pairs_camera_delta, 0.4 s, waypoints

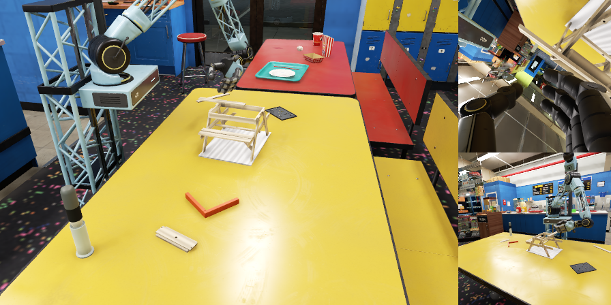R -45 -312 1538, -41 61 -68, 82 57 1, 33, tips 0 -32 176, 30 23 178, 0 24 178, -30 23 178. Base. Camera 729, -1 -87 -49

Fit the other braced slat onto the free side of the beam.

position x=-4 y=+11 z=+13 rotation rx=-20.4 ry=+1.2 rz=-15.1 grip=-30 thumb thumb_x=+0 thumb_y=+22 thumb_z=-8 index index_x=+0 index_y=-12 index_z=-4 middle middle_x=+0 middle_y=-12 middle_z=-4 ring ring_x=+0 ring_y=-12 ring_z=-4 | base forward=+0 left=+0 turn_left=+0.0
